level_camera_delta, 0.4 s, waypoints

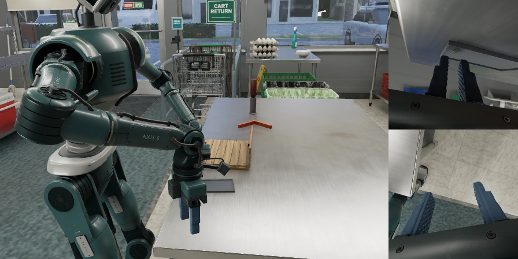R -22 480 743, 0 100 0, 38 0 -93, 56. L 1 597 1250, 6 60 -80, 100 0 7, 15. Base. Camera 631, -1 32 95, 100 2 0

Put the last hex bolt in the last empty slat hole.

R500500500500500500500 L503510484500507500496 B500500500
